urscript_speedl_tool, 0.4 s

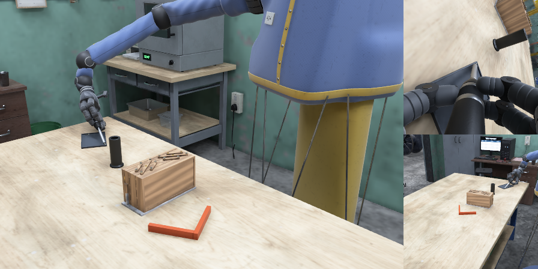R -425 542 1487, 38 48 -79, -24 -78 -58, 16, tips 0 -24 159, 15 15 158, -15 13 159. Base. Camera 593, 0 37 93, 100 0 0

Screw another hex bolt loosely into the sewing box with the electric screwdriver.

speedl(in_tool([-0.005, 0.024, -0.025, 0.02, 0.00, 0.00]), a=5)
rq_move(254)
set_thumb([0.000, 0.000, -0.002])
set_index([0.000, 0.000, 0.000])
set_middle([0.000, 0.000, 0.000])
set_base([0.000, 0.000, 0.000])
